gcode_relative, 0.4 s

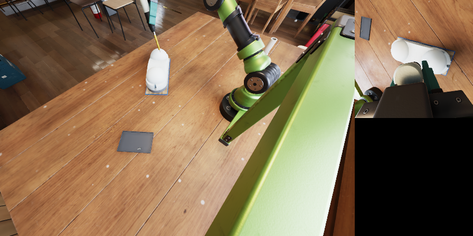R 538 25 257, -11 46 -88, 86 -41 -32, 34. Camera 21 451 527, 30 -36 -88, -77 -64 0

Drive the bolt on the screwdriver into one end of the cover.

G91 G1 X18.8 Y-76.9 Z29.0 A-1.3 B-17.3 C8.7 S24.5
